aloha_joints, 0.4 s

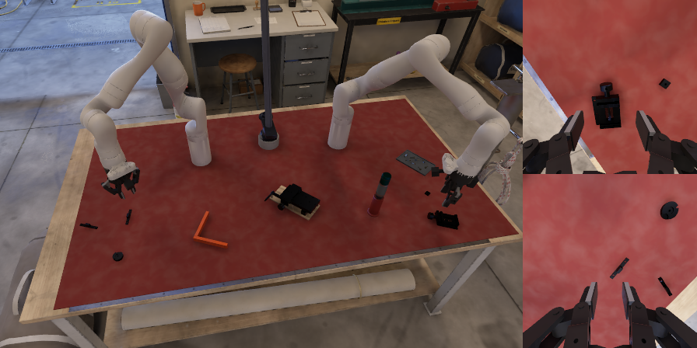R joints -23 23 24 107 -11 52 83, 365 -595 169, -1 0 -100, 51 -86 0, 32. L joints -23 44 7 74 -8 66 149, 562 558 131, -3 -7 -100, -89 46 0, 65. Camera 1264 -256 1093, -69 12 -71, 17 98 0
[-0.394, 0.769, 0.121, 1.299, -0.146, 1.144, 2.597, 0.77, -0.409, 0.404, 0.414, 1.869, -0.196, 0.916, 1.447, 0.37]

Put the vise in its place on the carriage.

[-0.437, 0.895, 0.133, 1.171, -0.172, 1.151, 2.555, 0.77, -0.524, 0.607, 0.527, 1.707, -0.360, 0.928, 1.247, 0.37]
